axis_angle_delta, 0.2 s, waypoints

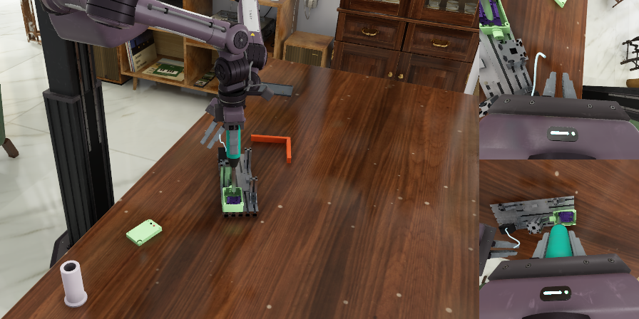R 517 -180 195, 6 -1 -100, 43 -90 4, 36. L 397 -73 114, -35 -57 -74, -90 0 43, 12. Base. Camera 899 -1228 873, -28 79 -54, 93 35 4

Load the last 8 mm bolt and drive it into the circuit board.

right position: 0.5 0.0 0.0; rotation: 0.15 0.99 0.00 2.6; gripper: 2.6
left position: 0.0 0.0 0.0
base: 0.0 0.0 0.0
